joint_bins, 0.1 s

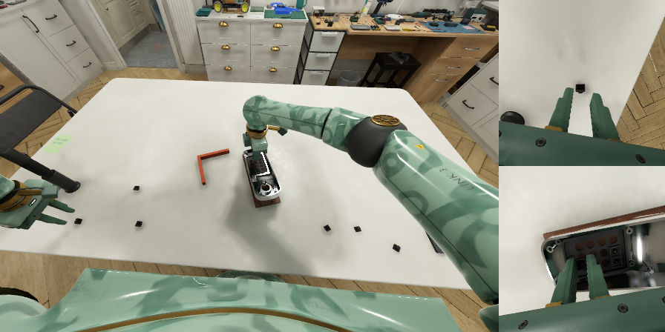R joints 85 -1 -98 54 109 -90 -23, 557 9 805, 0 0 -100, -96 -29 0, 15. L joints 12 112 -52 110 112 -44 -75, 276 558 828, 0 0 -100, -100 0 0, 24. Torso joints 288. Base. Camera 158 5 1311, 57 4 -82, 7 -100 0

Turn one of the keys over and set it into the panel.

127 128 128 127 127 129 128 23 128 128 128 128 128 128 128 57 128 128 128 128
